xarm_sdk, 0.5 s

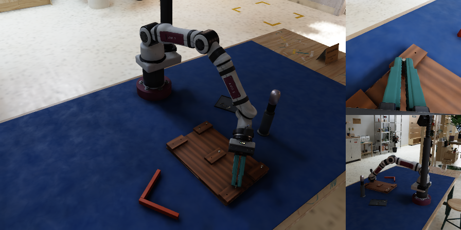R 631 -66 39, 58 -64 -50, -74 -67 0, 6. Camera 923 -510 741, -63 42 -65, 55 83 1
arm.set_servo_cartesian([631.3, -66.4, 39.4, -180.0, -59.9, -47.9])
arm.set_gripper_position(64)

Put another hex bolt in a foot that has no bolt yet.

arm.set_servo_cartesian([631.4, -66.4, 39.2, -179.9, -59.9, -47.9])
arm.set_gripper_position(190)
